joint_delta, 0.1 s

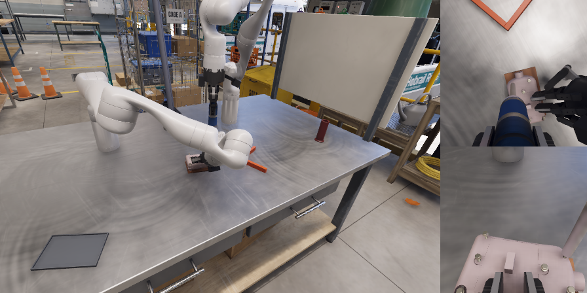R joints 4 85 -66 52 26 102 122, 418 -36 61, -79 10 -61, 13 99 0, 19. L joints 11 30 -51 91 24 71 54, 377 24 247, 0 0 -100, 87 -50 0, 33. Camera 1053 -381 554, -71 47 -52, 52 85 6

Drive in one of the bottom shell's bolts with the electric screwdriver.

R499504504506506490500500 L499500501510503490498487
